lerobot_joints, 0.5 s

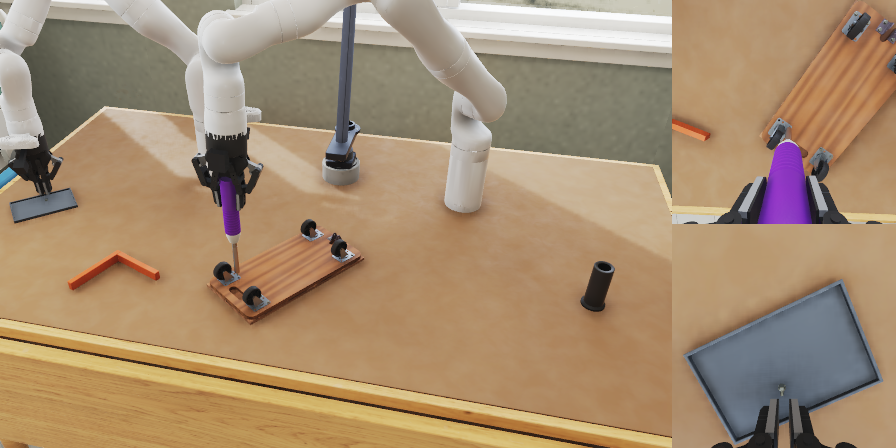R joints -79 43 -30 107 32 39 47, 284 -705 44, 0 0 -100, 29 -96 0, 8. L joints 35 47 -27 56 20 78 123, 485 -117 220, 3 -5 -100, 0 100 -5, 35. Camera 1430 303 868, -80 -18 -57, -22 98 0
{"right_j1.pos": -78.9, "right_j2.pos": 43.0, "right_j3.pos": -29.5, "right_j4.pos": 106.6, "right_j5.pos": 32.1, "right_j6.pos": 39.1, "right_j7.pos": 47.4, "right_grip.pos": 9, "left_j1.pos": 34.7, "left_j2.pos": 46.8, "left_j3.pos": -27.0, "left_j4.pos": 56.4, "left_j5.pos": 19.5, "left_j6.pos": 77.7, "left_j7.pos": 122.6, "left_grip.pos": 41}

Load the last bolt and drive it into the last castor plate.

{"right_j1.pos": -78.6, "right_j2.pos": 43.2, "right_j3.pos": -29.1, "right_j4.pos": 107.1, "right_j5.pos": 32.5, "right_j6.pos": 38.3, "right_j7.pos": 47.0, "right_grip.pos": 11, "left_j1.pos": 34.7, "left_j2.pos": 46.7, "left_j3.pos": -27.0, "left_j4.pos": 56.3, "left_j5.pos": 19.5, "left_j6.pos": 77.8, "left_j7.pos": 122.7, "left_grip.pos": 30}
